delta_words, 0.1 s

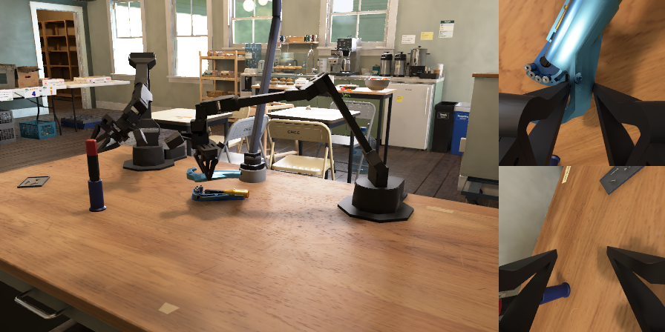R -506 303 1339, -66 65 -37, 6 55 84, 61. L -127 355 1193, 3 100 7, 37 5 -93, 27. Camera 450, 0 26 96, 100 0 0

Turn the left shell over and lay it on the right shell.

R left 26 down 12 away 7 tipaway 5 L down 11 away 1 tipnear 2 cw 1 tipleft 1 close 10
